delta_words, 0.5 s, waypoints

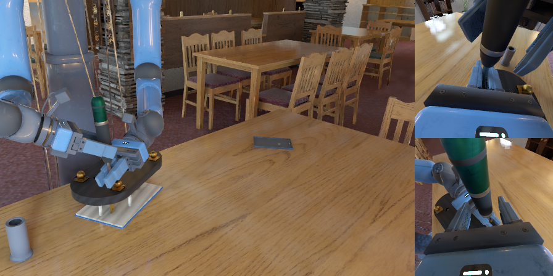R -223 361 800, 81 43 40, 46 -7 -88, 62. L -225 436 778, -36 32 -88, -91 9 41, 14. Base. Camera 573, 1 38 92, 100 -3 0

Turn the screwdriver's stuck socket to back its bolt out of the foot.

R near 1 tipaway 0 L down 1 away 1 tipaway 1 cw 2 open 12 B500500500
